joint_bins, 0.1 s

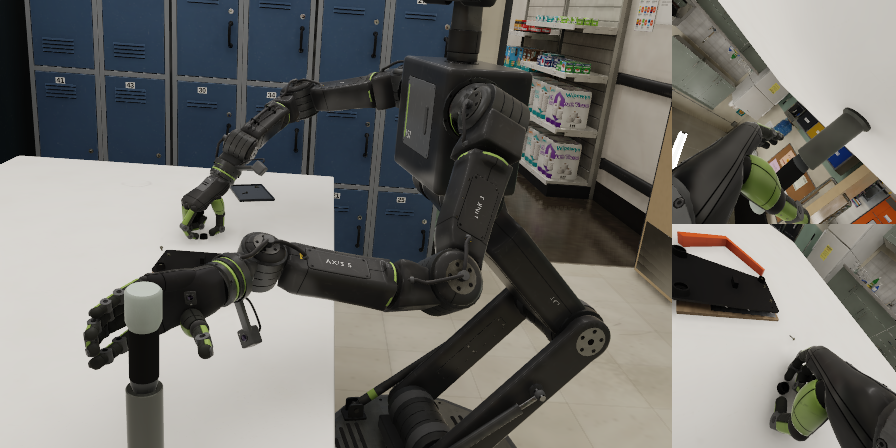R joints 73 44 -95 99 52 -44 40, 523 -127 -2, -1 1 -100, 86 50 0, 14, tips 17 27 106, 17 68 108, 7 43 74, -10 40 66, -21 39 60. L joints 26 37 -5 77 -31 -43 -30, 594 611 135, 17 98 -4, -98 17 11, 96, tips 15 13 123, 21 -105 124, 4 -106 125, -13 -107 122, -28 -105 102. Torso joints 343. Base. Camera 553 1269 507, -22 -92 -31, -98 21 7

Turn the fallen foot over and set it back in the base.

128 127 128 128 128 127 128 20 129 130 128 129 126 127 128 128 126 129 128 126 128 128 126 128 128 128 128 128 128 128 255 128 128 128 128 128 128 128 128 128 128 128 128 128 128 128 128 128 128 128
